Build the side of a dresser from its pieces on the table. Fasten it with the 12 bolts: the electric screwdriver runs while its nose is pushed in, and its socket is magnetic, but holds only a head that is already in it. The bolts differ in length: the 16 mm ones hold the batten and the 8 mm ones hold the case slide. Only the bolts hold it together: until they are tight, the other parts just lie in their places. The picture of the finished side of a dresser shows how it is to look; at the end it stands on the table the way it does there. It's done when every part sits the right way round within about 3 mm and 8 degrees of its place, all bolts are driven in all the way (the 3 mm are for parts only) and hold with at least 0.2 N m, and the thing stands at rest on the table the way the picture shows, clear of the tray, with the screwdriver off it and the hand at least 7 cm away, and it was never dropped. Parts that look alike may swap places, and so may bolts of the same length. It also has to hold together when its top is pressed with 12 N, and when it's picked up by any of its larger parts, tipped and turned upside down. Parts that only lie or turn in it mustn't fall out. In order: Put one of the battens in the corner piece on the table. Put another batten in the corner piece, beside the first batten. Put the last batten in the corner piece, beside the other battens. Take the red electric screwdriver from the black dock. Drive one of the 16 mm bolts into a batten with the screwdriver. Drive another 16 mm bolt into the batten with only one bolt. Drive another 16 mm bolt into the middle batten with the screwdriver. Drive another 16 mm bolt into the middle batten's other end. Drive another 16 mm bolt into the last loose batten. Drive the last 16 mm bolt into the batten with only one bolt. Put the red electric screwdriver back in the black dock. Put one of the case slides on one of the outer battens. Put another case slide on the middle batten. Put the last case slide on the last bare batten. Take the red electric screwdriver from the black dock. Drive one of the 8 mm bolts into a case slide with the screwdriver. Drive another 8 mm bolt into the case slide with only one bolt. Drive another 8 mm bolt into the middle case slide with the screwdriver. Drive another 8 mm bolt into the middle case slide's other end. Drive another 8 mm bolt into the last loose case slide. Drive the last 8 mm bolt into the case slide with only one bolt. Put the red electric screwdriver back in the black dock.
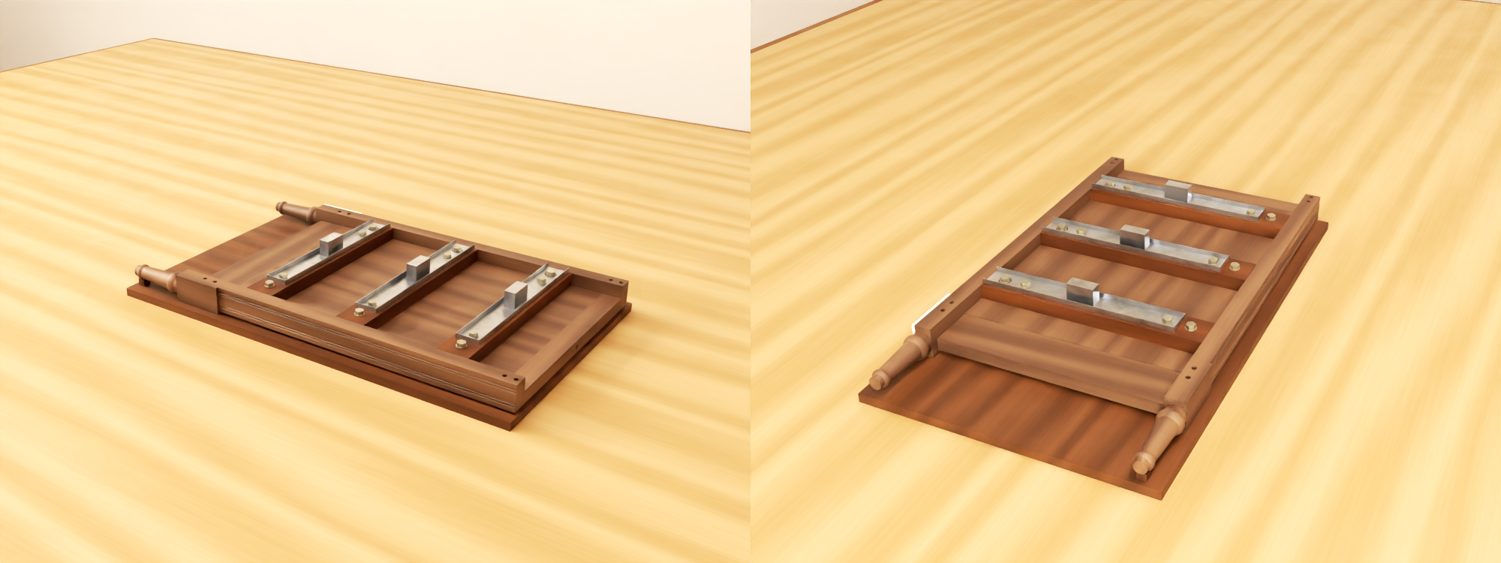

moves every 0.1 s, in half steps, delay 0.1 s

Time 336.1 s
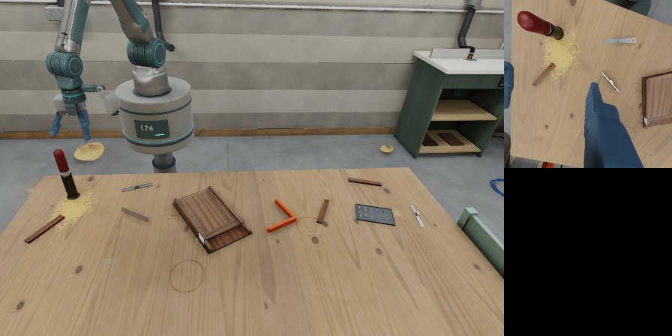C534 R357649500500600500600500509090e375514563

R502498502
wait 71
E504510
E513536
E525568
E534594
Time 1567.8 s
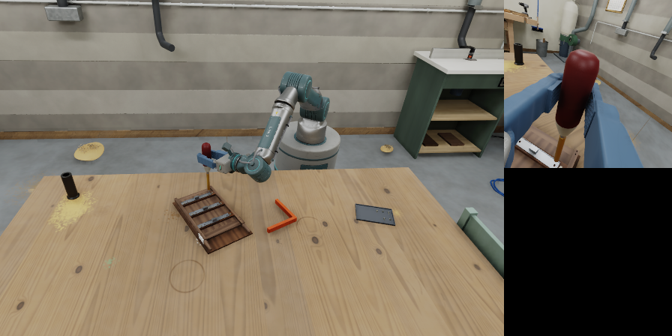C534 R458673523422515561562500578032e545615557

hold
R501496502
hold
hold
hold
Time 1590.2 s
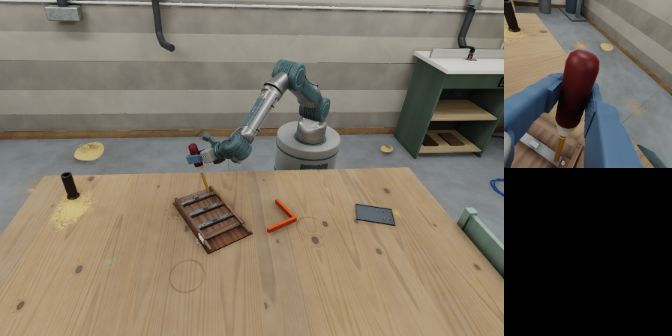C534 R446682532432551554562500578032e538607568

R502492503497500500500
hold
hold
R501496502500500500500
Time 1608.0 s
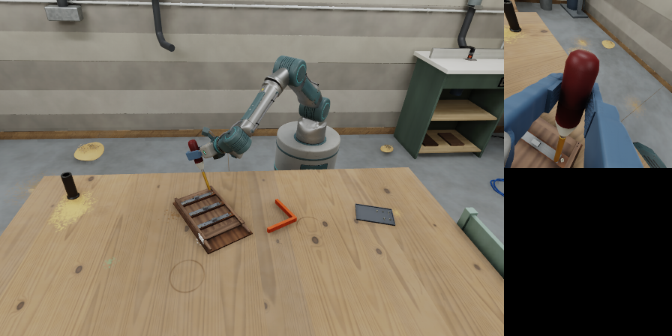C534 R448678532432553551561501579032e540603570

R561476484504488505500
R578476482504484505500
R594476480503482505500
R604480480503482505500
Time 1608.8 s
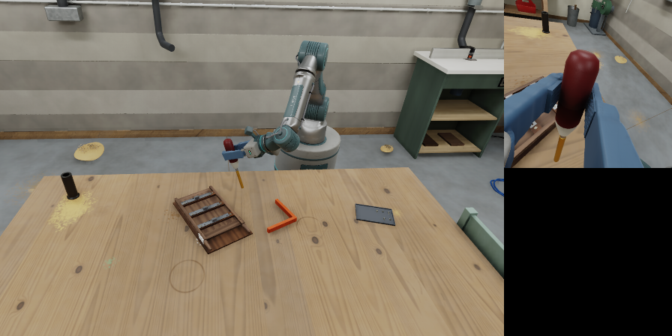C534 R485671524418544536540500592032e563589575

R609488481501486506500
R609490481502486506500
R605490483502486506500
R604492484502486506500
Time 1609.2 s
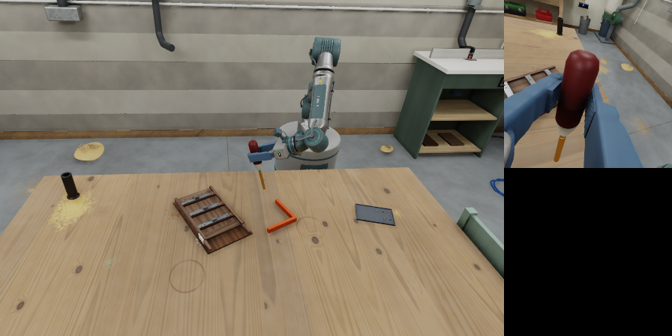C534 R508670519412540526529500596032e575586577

R604494485502486506500
R608496487502486506500
R608496488501486506500
R608494487501486506500
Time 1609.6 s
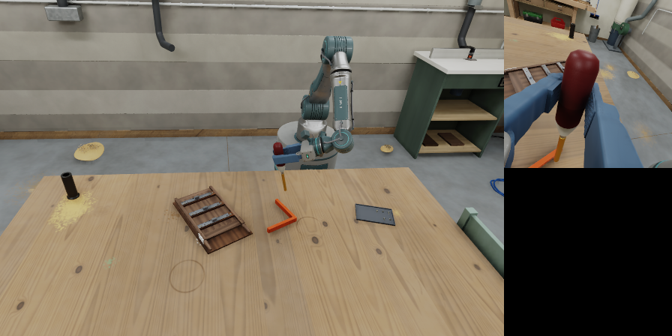C534 R530669516408535517518500598032e586585578

R607492484501486504500
R607494483499486504500
R605498485499486506500
R605500485501486506500
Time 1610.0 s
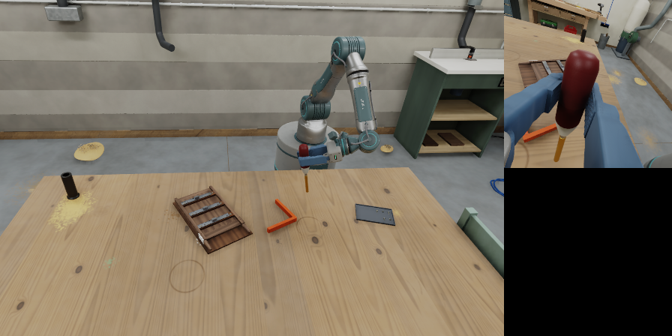C534 R552668513405531507507501600032e597586578

R605500486500486506500
R606502487500484506500
R604504488500484506500
R604502487500486506500
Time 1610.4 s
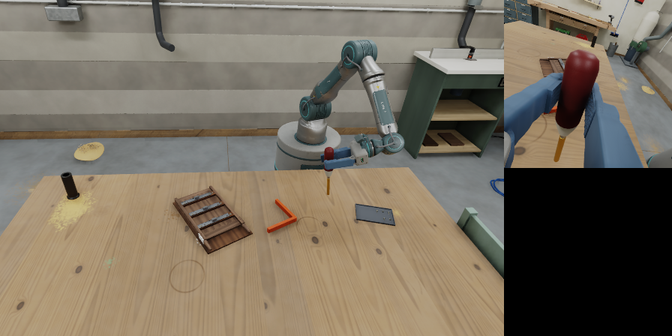C534 R571669510404527497497500600032e605588578

R607502487500486506500
R607504489500484506500
R603506490497484506500
R602506489497482506500
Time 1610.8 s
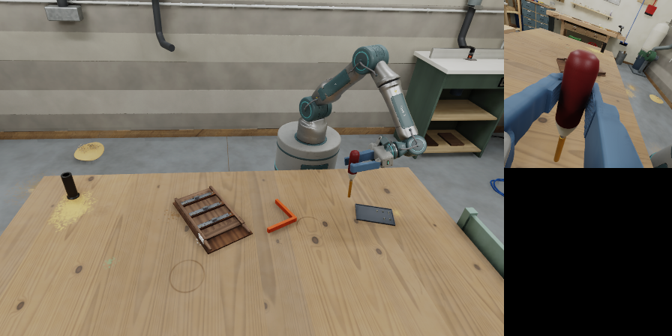C534 R596670507404522485484500599032e620594578

R601508488499482508500
R602512489499482508500
R601514490498482508500
R591516491498482506500
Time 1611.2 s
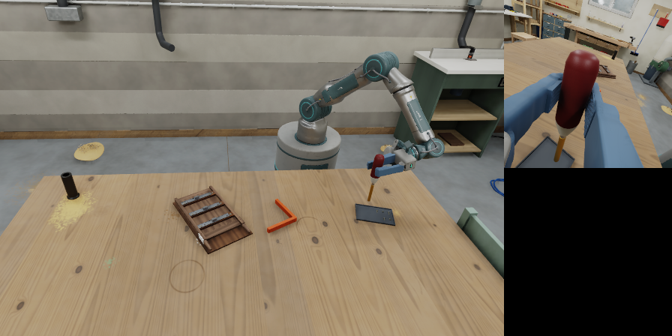C534 R618673505405517472472500596032e632601578

R575520493496484505500
R552526494497488503500
R533530497
R516520498500498500500
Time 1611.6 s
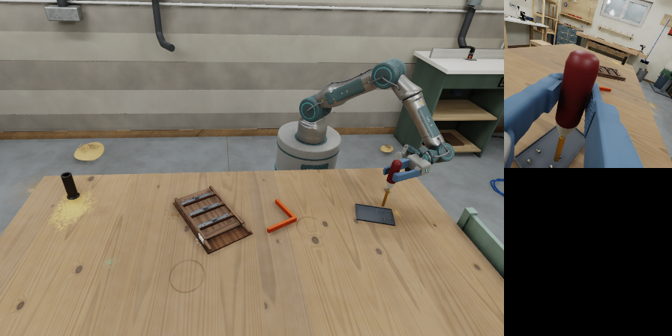C534 R630678503408514464464500593032e639606578

R504508500
hold
hold
hold
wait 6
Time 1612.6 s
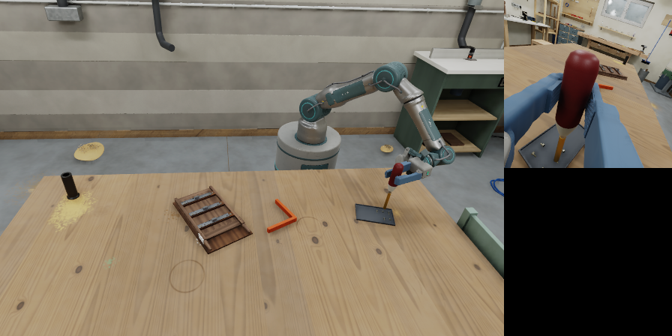C534 R632680503408514464463500593032e641609577

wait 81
R496498500
R493506495
R491514490
R492514493
R496510499
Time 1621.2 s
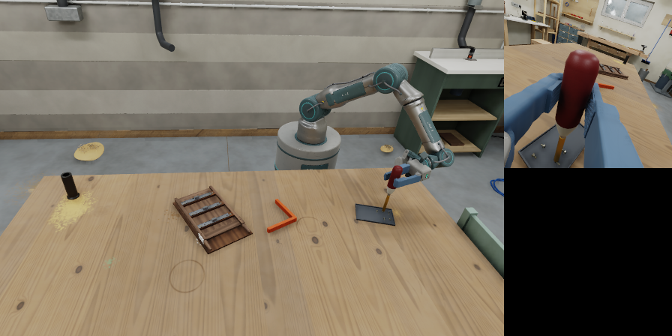C534 R631683501408513464464500593032e641611575

R499506502
R499508502
hold
R499504504
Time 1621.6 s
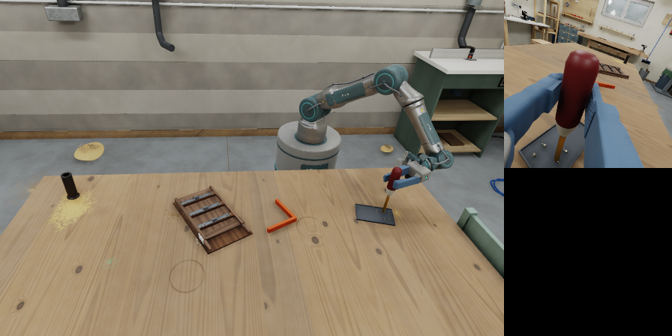C534 R631684501408513464463500593032e641611575

R499504513501508498500
R502504522501514498500
R503504527502514501500
R503502524502508501500
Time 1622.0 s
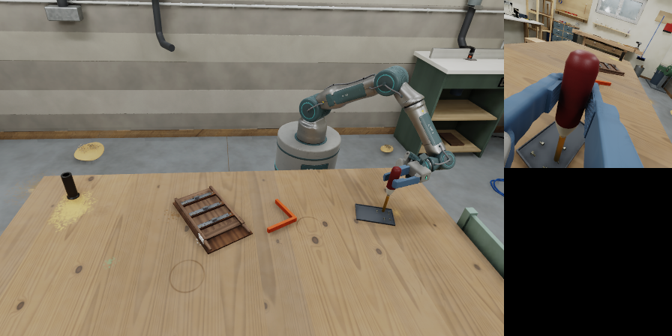C534 R631684504405514470470501595032e642613575

R499500516
hold
hold
R498500506
R498496506
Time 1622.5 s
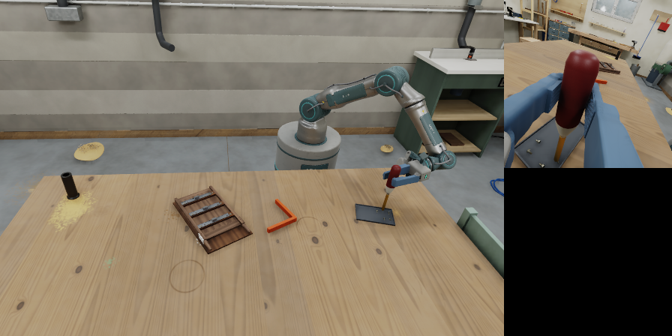C534 R632684506405514472471501596032e643613575

R497494503
R498490501
R498484501
R495480496505502497500
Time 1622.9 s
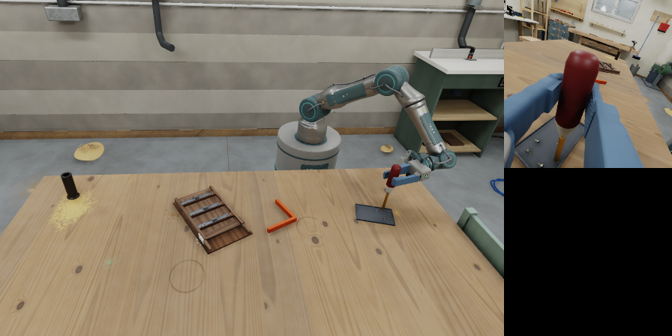C534 R632683506405514472471500596032e642612576

R491480489510500495500
R487482475517500491500
R482484463525498487500
R473492447536496480500
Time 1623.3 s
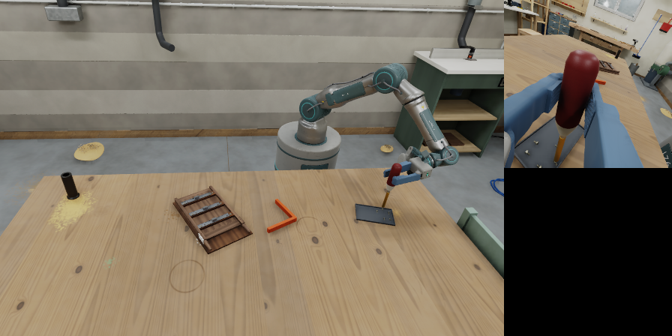C534 R630680502406521474472491596032e638609575

R469504438542492477500
R465514435545488472500
R468524437543484470500
R473534439539480467500
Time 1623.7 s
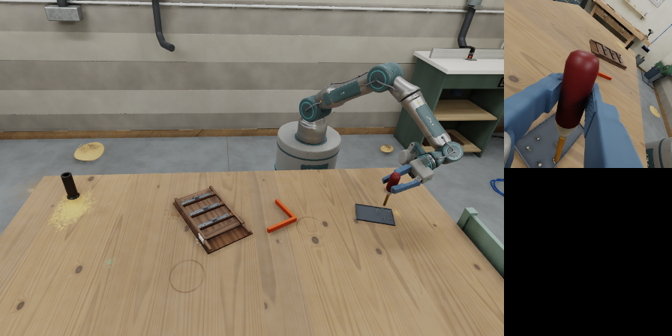C534 R625681491412541478464471589032e632608571

R481542444537476467500
R489546446534470466500
R493548449531468465500
R503546453525464464500
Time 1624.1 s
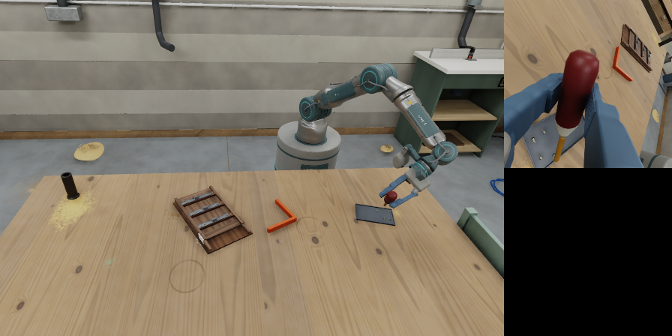C534 R621692477430569480439458567032e622607564

R512544459520460465500
R519540466512460468500
R522538474506464472500
R519530485502474480500
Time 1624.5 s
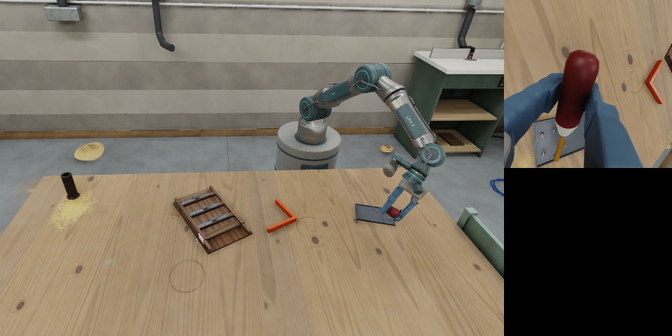C534 R624702468455585474415468543032e616605563

R512522496501484487500
R506510501
hold
hold
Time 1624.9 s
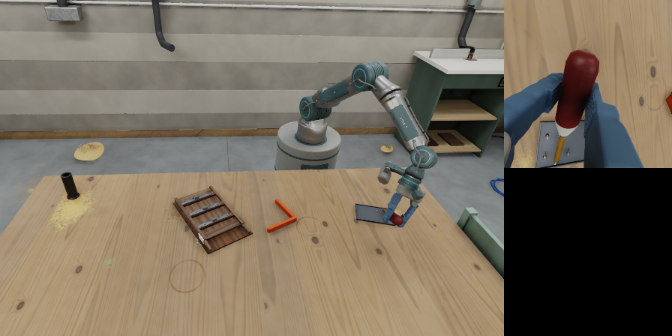C534 R626706466464588470409474533032e615605563

hold
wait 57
R497496504502502499500
R491498508502506499500
R483500510500512500500
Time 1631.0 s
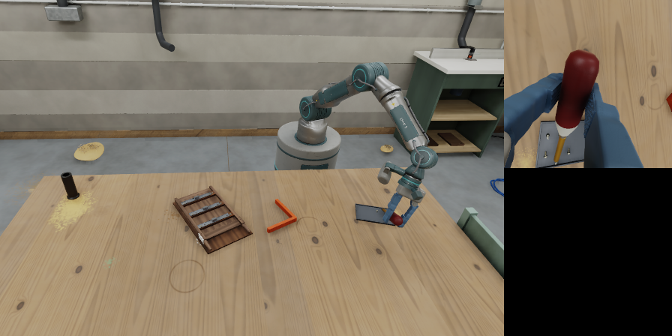C534 R625706467463589472410474535032e615605563

R473498514500520500500
R470498516502522499500
R471498518502522499500
R475498516500520500500
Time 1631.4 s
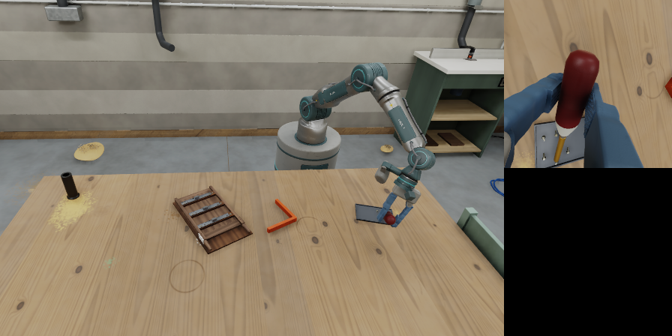C534 R621707469460589477415474546032e614605562

R480496514500516500500
R484496512500512500500
R491496508
hold
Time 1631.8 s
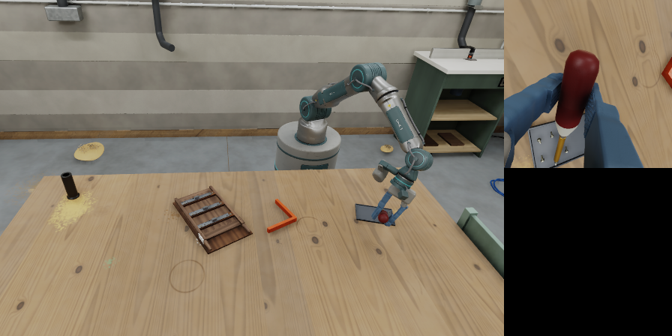C534 R617707472457589481421474555032e613605562

hold
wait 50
R497496506499502499500
R497498508
R497498508
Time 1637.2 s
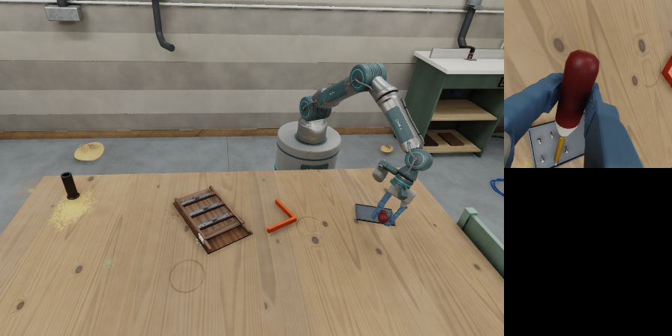C534 R617707472458589481421474556032e612605562

R500498506
R500496506
R500496506
R500494506
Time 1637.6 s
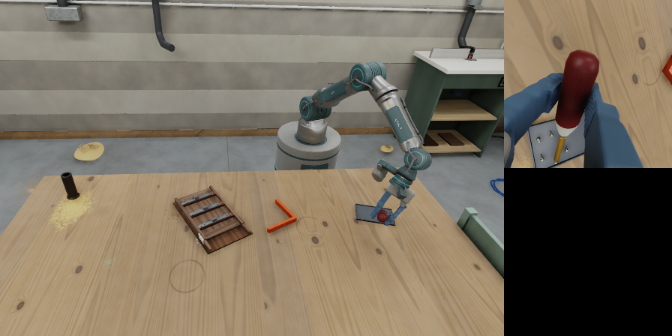C534 R617708473458589481421474556032e613604563

R501494504
R501496507
R500496506500500497500
R501496504496494490500
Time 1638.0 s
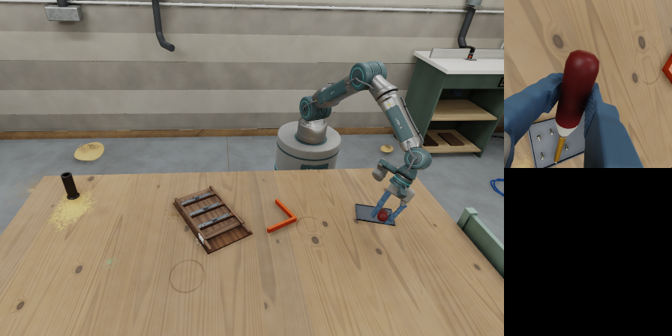C534 R617708474458589481421474556032e613604563

R501500501492490483500
R501498499489488480500
R500498500
R500494503504502505500
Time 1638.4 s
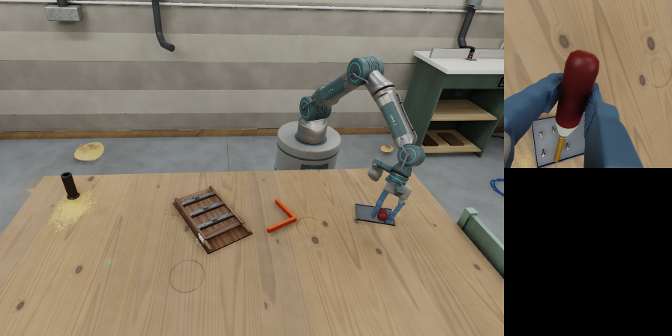C534 R618708473469591474416486552032e609599566

R496494505510512520500
R498492507512516526500
R497490508511516525500
R497490508511516523500
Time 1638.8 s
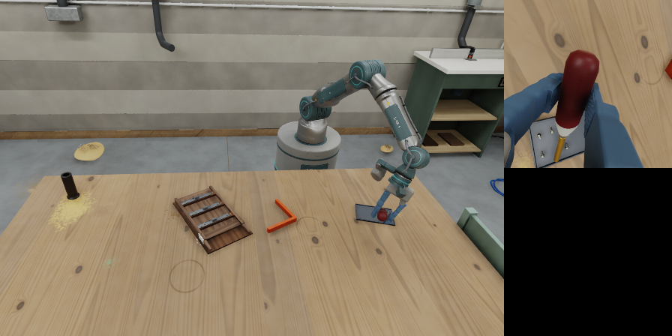C534 R617707474455588484423471557032e614606562

R497492506508510515500
R499496502498498499500
R498500499489488481500
R498500496485484473500
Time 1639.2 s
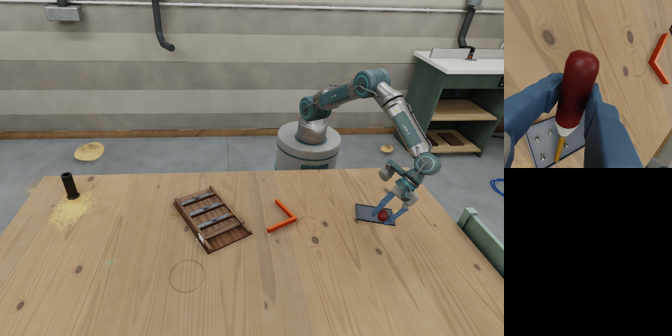C534 R617707474450586487427466559032e615607561

R500500497489484477500
hold
R500494500
R500492497
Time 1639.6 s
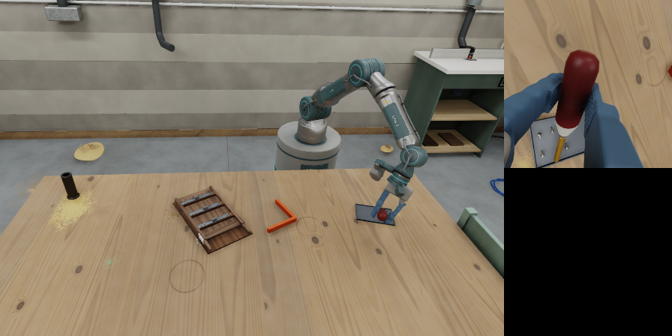C534 R617708474462590478419479554032e611601565

R498490494500500497500
R493486495
R492484497
R496480498
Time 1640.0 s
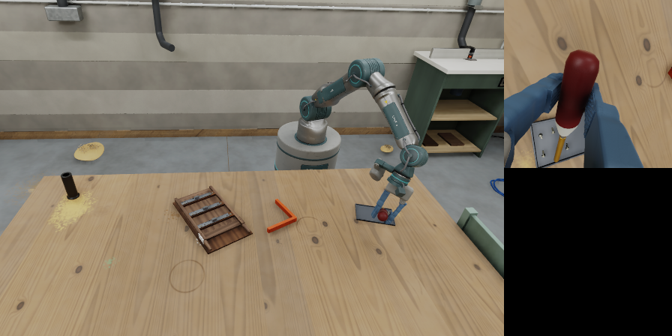C534 R617707473463590478418480554032e610602564

R499482498
hold
hold
hold
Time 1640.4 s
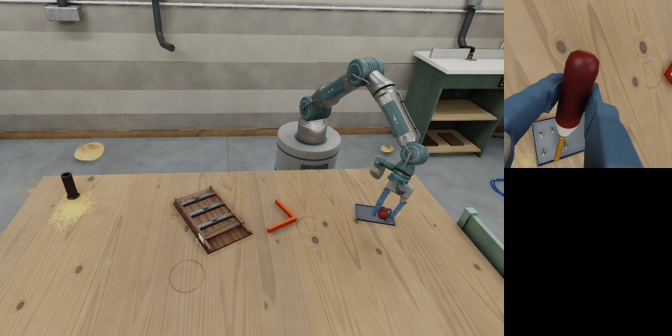C534 R617704472463590478418480554032e610601565

hold
hold
hold
hold
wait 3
